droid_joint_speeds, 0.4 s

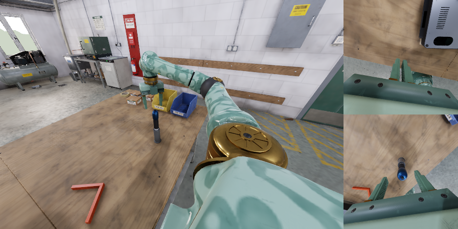R joints 98 77 -71 88 139 -135 -80, 464 -518 257, 1 0 -100, -64 -77 0, 72. L joints 104 75 -83 119 137 -122 -94, 421 360 223, 0 1 -100, 0 -100 -1, 7. Torso joints 262. Base. Head -64 34. Camera 138 -79 556, 37 -74 -56, -90 -44 0

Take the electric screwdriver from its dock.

[-0.40, 0.13, -0.01, 0.23, -0.43, 0.66, -0.31, 0.35, 0.00, 0.00, 0.00, 0.00, 0.00, 0.00, 0.00, 0.92, 0.000, 0.000, 0.000, 0.000, 0.00, 0.00]
